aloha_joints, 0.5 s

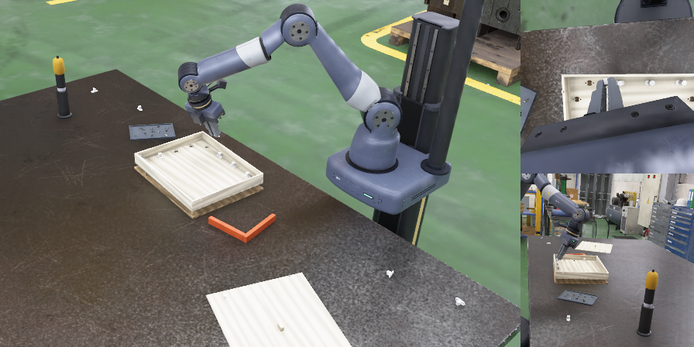R joints 42 52 63 -14 84 130, 389 -367 102, -40 2 -92, -19 98 11, 6. Torso joints 430. Base. Camera 1514 964 1062, -60 -60 -54, -73 68 5
[0.727, 0.900, 1.102, -0.253, 1.470, 2.264, 0.06, 0.430, 0.000, 0.000, 0.000]

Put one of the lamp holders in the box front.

[0.788, 1.025, 0.992, -0.251, 1.424, 2.492, 0.05, 0.430, 0.000, 0.000, 0.000]
